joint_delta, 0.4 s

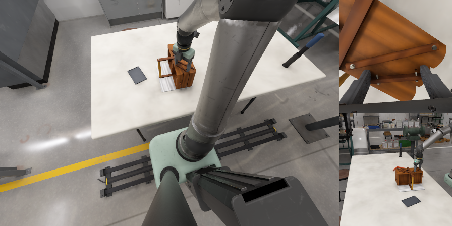R joints 26 15 19 115 -10 49 -125, 474 -85 167, 2 -5 -100, -84 -55 1, 77. Torso joints 441. Base. Camera -11 134 669, 39 -11 -91, -28 -96 0

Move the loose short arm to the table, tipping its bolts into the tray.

R516509506484528524470490
